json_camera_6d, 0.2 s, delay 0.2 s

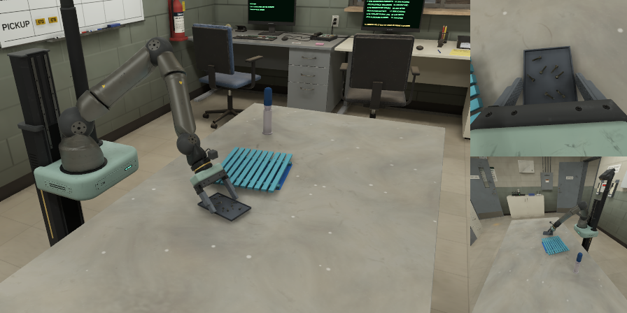R -37 148 1346, 52 85 -8, -66 33 -68, 96. Base. Camera 725, -2 -91 -42
{"arm": {"position": [-0.037, 0.148, 1.346], "rotation": [0.550, -0.406, -0.730, -0.657, 0.330, -0.678], "gripper": 0.096}, "base": [0.000, 0.000, 0.000]}

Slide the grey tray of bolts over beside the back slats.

{"arm": {"position": [-0.040, 0.153, 1.350], "rotation": [0.550, -0.409, -0.728, -0.656, 0.328, -0.680], "gripper": 0.084}, "base": [0.000, 0.000, 0.000]}
